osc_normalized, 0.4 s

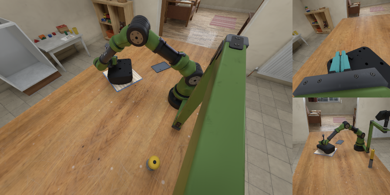R 552 -35 116, 36 -85 -39, -92 -38 -1, 6. Camera 16 436 537, 29 -51 -81, -87 -49 0

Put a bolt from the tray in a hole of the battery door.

[0.000, -0.001, -0.037, 0.000, 0.000, 0.000, 1.00]
